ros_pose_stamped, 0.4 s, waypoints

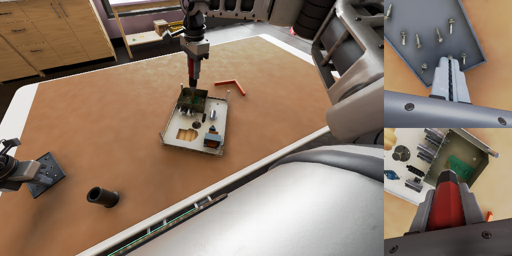R 533 -238 955, -1 1 -100, 100 9 -1, 31. L 423 370 775, 0 0 -100, -29 -96 0, 2. Base. Head -25 54. Camera 105 -31 1250, 53 -25 -81, -42 -91 0
right_pose: {position: {x: 0.5330, y: -0.2381, z: 0.9555}, orientation: {x: -0.674, y: -0.738, z: 0.002, w: 0.007}}
right_gripper: {position: 0.0309}
left_pose: {position: {x: 0.4231, y: 0.3704, z: 0.7750}, orientation: {x: 0.989, y: -0.146, z: 0.003, w: 0.001}}
left_gripper: {position: 0.0018}
base: {forward: 0.0000, left: 0.0000, turn_left: 0.000}
head: {pan: -0.437, tilt: 0.944}

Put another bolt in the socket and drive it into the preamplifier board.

right_pose: {position: {x: 0.5330, y: -0.2381, z: 0.9508}, orientation: {x: -0.675, y: -0.738, z: 0.002, w: 0.007}}
right_gripper: {position: 0.0003}
left_pose: {position: {x: 0.4234, y: 0.3716, z: 0.7730}, orientation: {x: 0.989, y: -0.145, z: 0.002, w: 0.000}}
left_gripper: {position: 0.0000}
base: {forward: 0.0001, left: 0.0000, turn_left: 0.000}
head: {pan: -0.435, tilt: 0.944}
